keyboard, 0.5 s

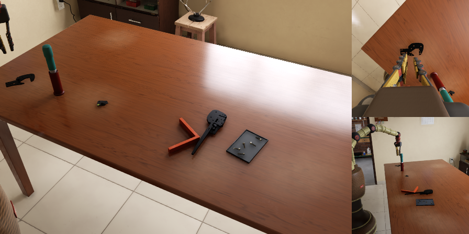R -739 724 1330, -1 100 -1, 90 1 45, 18. Base. Camera 901, 0 65 76, 100 0 0

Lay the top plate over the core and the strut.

> f75
